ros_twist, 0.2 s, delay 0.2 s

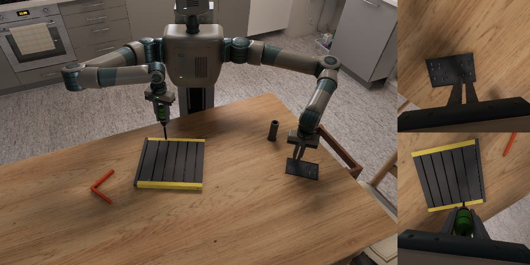R 421 -129 181, 0 0 -100, -34 -94 0, 37. L 525 504 28, 0 0 -100, -26 -97 0, 9. Base. Camera 1431 92 1114, -70 -4 -71, -4 100 -2

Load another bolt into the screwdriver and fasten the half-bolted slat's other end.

right_twist: {linear: {x: 0.000, y: -0.001, z: -0.017}, angular: {x: 0.00, y: 0.00, z: 0.00}}
right_gripper: {position: 0.027}
left_twist: {linear: {x: 0.000, y: 0.000, z: 0.000}, angular: {x: 0.00, y: 0.00, z: 0.00}}
left_gripper: {position: 0.010}
cmd_vel: {linear: {x: 0.000, y: 0.000}, angular: {z: 0.00}}
